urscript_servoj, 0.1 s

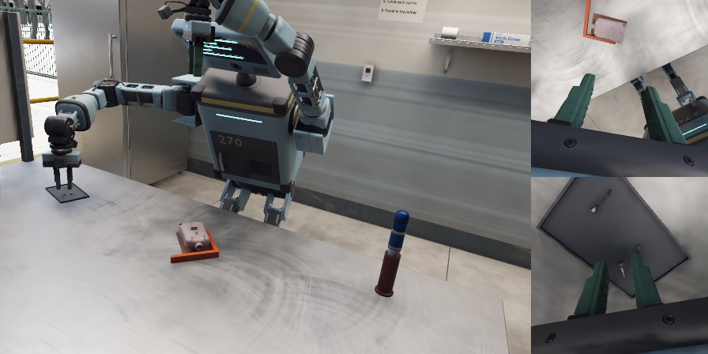R joints 118 85 -101 100 -92 73 161, 435 -530 36, 5 3 -100, -55 84 0, 25. L joints 163 -2 -90 49 126 -115 -170, 478 -10 492, 0 0 -100, -76 -66 0, 53. Torso joints 357. Base. Camera 1410 498 603, -90 -28 -35, -33 94 10
servoj([2.0536, 1.4920, -1.7682, 1.7398, -1.5984, 1.2740, 2.8136]) # right
rq_move(197) # right
servoj([2.8518, -0.0384, -1.5761, 0.8465, 2.1921, -2.0082, -2.9704]) # left
rq_move(133) # left
set_torso([0.357])
set_base([0.000, 0.000, 0.0000])

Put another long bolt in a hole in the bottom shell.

servoj([2.0495, 1.4905, -1.7699, 1.7380, -1.5993, 1.2684, 2.8135]) # right
rq_move(211) # right
